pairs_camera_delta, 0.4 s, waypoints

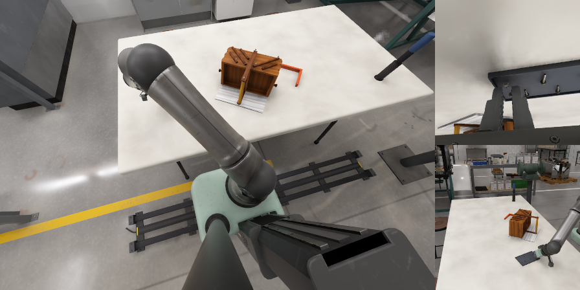R -207 -266 772, 61 3 79, -43 -83 36, 10. Base. Camera 625, 0 -40 -91

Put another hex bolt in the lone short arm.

position x=-1 y=-1 z=+2 rotation rx=-0.1 ry=-0.1 rz=-0.3 | base forward=+0 left=+0 turn_left=+0.0
